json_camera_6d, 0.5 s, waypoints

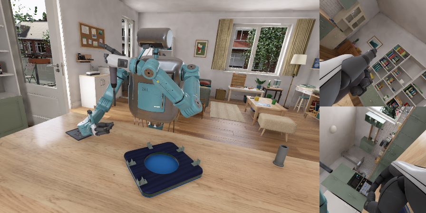R -223 95 765, 98 -20 -3, 3 28 -96, 0, tips 17 36 106, 20 48 107, 7 44 67. L -241 -226 713, -66 -35 66, 74 -13 66, 0, tips 66 -95 79, 22 -34 71, 5 -30 66. Base. Camera 497, 7 -95 -30
{"right": {"position": [-0.223, 0.095, 0.765], "rotation": [-0.203, -0.937, -0.284, 0.031, 0.284, -0.958], "gripper": 0.000, "thumb": [0.017, 0.036, 0.106], "index": [0.020, 0.048, 0.107], "middle": [0.007, 0.044, 0.067]}, "left": {"position": [-0.241, -0.226, 0.713], "rotation": [0.143, -0.927, -0.346, 0.736, -0.134, 0.664], "gripper": 0.000, "thumb": [0.066, -0.095, 0.079], "index": [0.022, -0.034, 0.071], "middle": [0.005, -0.030, 0.066]}, "base": [0.000, 0.000, 0.000]}

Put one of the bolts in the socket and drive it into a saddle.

{"right": {"position": [-0.223, 0.095, 0.765], "rotation": [-0.203, -0.937, -0.284, 0.032, 0.284, -0.958], "gripper": 0.000, "thumb": [0.017, 0.038, 0.105], "index": [0.021, 0.046, 0.105], "middle": [0.007, 0.044, 0.067]}, "left": {"position": [-0.240, -0.227, 0.714], "rotation": [0.140, -0.929, -0.342, 0.736, -0.134, 0.664], "gripper": 0.000, "thumb": [0.063, -0.096, 0.080], "index": [0.022, -0.037, 0.064], "middle": [0.005, -0.034, 0.058]}, "base": [0.000, 0.000, 0.000]}
